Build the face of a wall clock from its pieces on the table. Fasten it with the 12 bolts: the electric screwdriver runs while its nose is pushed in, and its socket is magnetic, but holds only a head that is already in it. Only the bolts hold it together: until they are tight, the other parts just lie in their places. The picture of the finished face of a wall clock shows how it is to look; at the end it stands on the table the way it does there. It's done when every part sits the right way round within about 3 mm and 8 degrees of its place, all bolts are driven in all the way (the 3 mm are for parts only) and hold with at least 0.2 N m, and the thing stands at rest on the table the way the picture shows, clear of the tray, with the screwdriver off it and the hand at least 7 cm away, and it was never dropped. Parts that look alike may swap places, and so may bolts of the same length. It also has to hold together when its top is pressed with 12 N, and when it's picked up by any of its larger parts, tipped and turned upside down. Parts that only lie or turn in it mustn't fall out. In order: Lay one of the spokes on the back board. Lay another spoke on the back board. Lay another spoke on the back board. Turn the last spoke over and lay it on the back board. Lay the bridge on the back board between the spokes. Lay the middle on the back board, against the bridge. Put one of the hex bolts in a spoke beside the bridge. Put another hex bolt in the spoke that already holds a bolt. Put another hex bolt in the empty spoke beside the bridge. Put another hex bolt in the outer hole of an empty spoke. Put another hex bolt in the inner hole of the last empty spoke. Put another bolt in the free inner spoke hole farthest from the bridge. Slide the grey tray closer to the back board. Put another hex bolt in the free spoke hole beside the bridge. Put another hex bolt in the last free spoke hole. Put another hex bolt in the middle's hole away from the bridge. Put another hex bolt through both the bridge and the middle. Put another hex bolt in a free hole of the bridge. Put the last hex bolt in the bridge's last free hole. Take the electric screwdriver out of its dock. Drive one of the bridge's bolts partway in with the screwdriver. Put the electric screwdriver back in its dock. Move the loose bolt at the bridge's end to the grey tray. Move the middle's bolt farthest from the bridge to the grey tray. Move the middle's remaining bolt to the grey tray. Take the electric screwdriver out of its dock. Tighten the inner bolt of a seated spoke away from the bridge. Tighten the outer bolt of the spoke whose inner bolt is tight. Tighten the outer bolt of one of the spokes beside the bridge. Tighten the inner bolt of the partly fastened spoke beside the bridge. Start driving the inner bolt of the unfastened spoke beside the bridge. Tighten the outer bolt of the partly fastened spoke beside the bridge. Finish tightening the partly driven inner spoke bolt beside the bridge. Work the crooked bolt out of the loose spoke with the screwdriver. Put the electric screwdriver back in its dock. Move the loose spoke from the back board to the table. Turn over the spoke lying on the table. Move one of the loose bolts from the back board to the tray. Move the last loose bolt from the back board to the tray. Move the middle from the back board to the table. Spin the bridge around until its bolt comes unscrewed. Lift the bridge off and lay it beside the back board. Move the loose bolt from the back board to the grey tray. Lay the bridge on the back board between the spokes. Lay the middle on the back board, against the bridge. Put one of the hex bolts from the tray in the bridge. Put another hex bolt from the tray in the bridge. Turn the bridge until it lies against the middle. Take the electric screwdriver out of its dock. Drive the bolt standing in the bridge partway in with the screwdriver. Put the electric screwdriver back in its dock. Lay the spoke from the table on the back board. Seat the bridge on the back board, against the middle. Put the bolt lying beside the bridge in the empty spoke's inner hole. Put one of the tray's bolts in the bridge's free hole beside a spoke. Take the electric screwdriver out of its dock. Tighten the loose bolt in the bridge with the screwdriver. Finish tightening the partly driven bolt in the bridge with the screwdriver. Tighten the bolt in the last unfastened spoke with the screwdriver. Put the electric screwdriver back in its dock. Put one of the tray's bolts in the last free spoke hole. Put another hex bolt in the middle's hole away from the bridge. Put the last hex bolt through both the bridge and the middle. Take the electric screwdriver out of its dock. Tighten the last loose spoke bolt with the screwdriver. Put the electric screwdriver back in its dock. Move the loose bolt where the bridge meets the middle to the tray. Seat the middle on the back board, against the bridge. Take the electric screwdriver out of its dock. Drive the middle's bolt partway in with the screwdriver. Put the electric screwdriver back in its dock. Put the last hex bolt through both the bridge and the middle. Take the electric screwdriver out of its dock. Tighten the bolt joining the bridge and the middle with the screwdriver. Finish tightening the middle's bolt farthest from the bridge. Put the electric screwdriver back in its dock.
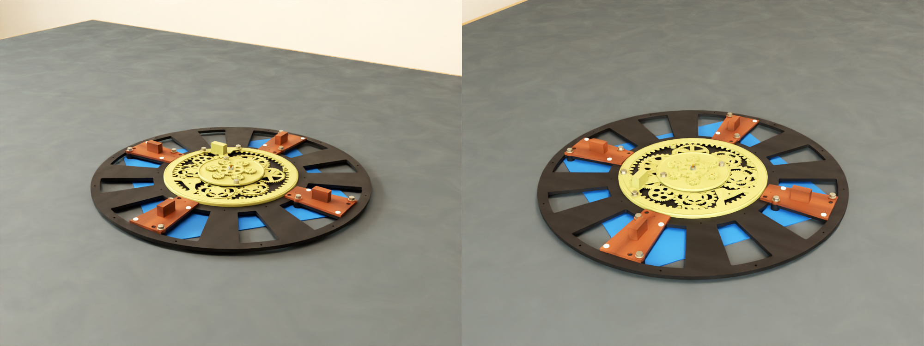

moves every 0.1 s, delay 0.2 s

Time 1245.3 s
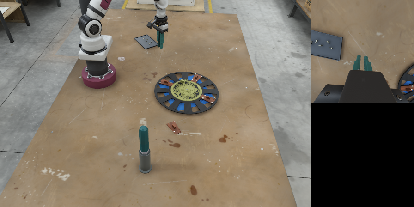C543 R511687564502600502560500420010

R521498445498525500507
R521498446498525500500
R521497446498525500500
R521497446499526499500
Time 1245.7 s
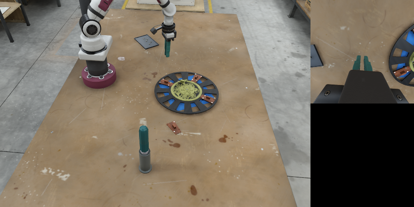C543 R520686541501600501527500404015

R521497446499526499500
R521497447498525500500
R521498447498525500500
R520498447499525500500
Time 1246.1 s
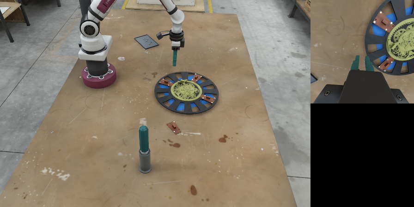C543 R528685522501600501495501400017

R518498451499523500500
R514498462498517500500
R509499476498511499500
R505500488499506499500
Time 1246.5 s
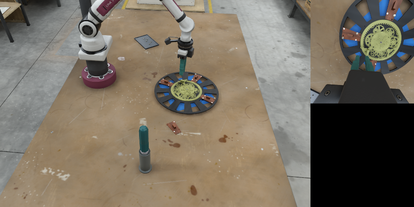C543 R536684499500600500458500409017

hold
hold
hold
hold
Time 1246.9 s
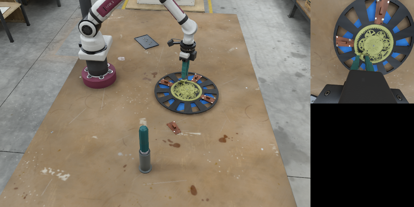C543 R538684494501600499452499412017

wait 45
R500500500500500500506
R500500498
R501500496500502500522
R502500492500505500500
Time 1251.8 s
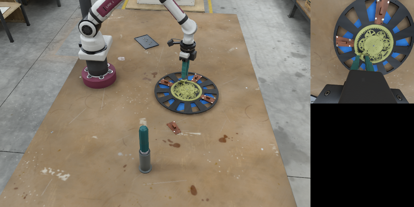C543 R538684494501600498452499412021

R503499487500507500521
R503499484500508500500
R503500482500509500521
R503500482500509500500
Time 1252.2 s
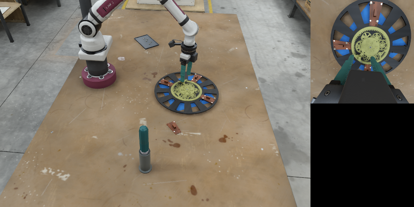C543 R539683490501600499445499416058

R503500483499508500508
R502500487499506500500
R502500491500505500500
R501500495
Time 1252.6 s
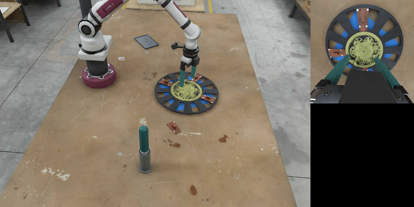C543 R540683483500600498436499424080

hold
hold
hold
hold
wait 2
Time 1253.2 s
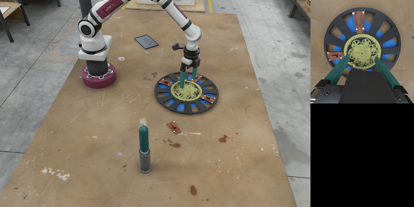C543 R541683481500600499433499426080

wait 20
R500502500
R501509500
R501517500
R501522500499500499500
R500522500
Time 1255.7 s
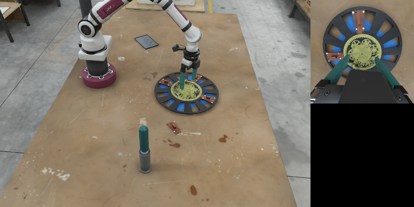C543 R541686481500600499433499426080

R500516500
R500510500500500500460
R500504500500500500460
R500501500500500500460
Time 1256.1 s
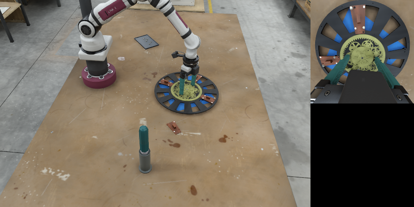C543 R541694481501600498433499426080

hold
R500500500500500500490
R500500500500500500490
R500500500500500500490
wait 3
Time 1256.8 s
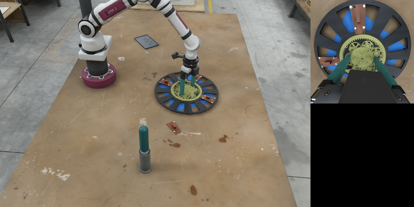C543 R541694481501600498433499426074

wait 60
R500498500
hold
R500498500
hold
R501500499
R502500498
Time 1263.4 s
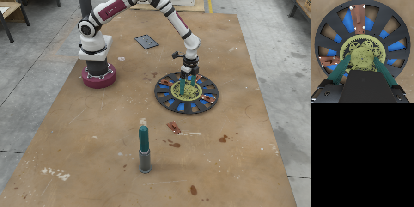C543 R541694481501600498433499426074

hold
hold
R501499498
R501497498
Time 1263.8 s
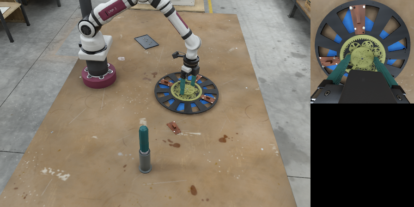C543 R541694481500600498433499426074

R501495498
R501494498
R500495500
R500495500
hold
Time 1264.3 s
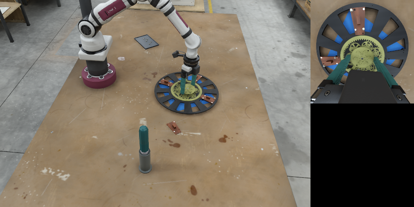C543 R541692481501600498433499426074

hold
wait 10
R500499500
R500495501
R500490502
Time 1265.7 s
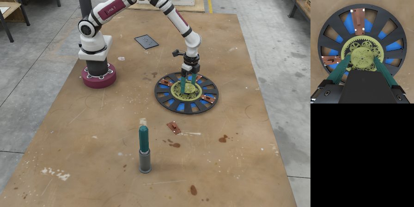C543 R541691481501600498433499426074

R501486510500497500500
R502484521500494500500
R504489535500491500500
R505495545501489501500
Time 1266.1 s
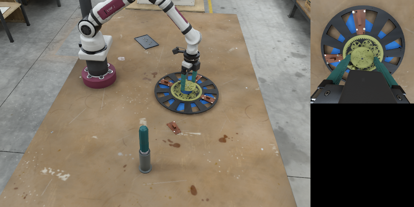C543 R542688482501600498433499425074

R504499551501487501500
R503501553501486500500
R504503554501486500500
R505503555501486500500
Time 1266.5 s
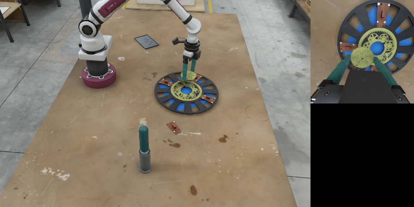C543 R543684500501600497446498416074

R505503556501485500500
R505503554501486500500
R504507548502488500500
R503511539502490499500
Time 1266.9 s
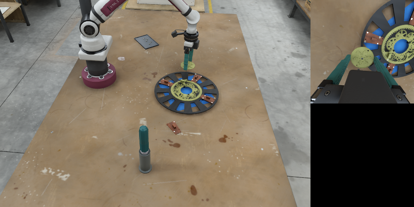C543 R545685522501600497465498406074

R502516524501494499500
R501519511
R500517502501499500500
R499512500
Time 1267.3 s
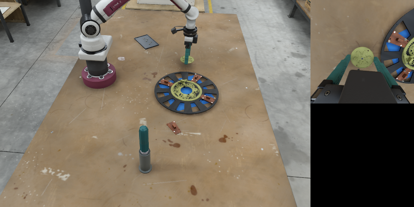C543 R546689538502600498479498402074

R500506499
hold
hold
R500500500
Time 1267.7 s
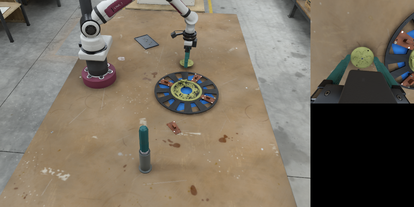C543 R546695539502600499479499402074

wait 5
R500502500
R500504500
R500504500
R500502500
R500501500
